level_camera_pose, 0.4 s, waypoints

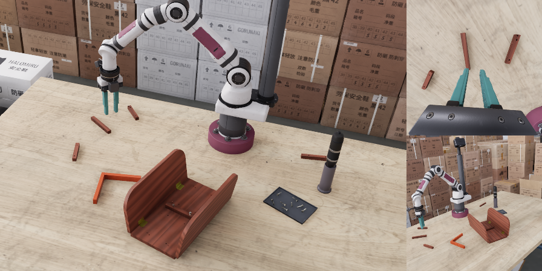R -260 1110 1643, 0 100 -1, 86 1 51, 26. Camera 1195, 4 59 81, 100 -7 0
R435778661500600499586501551026

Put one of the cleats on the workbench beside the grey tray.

R425786676500600500589500546026
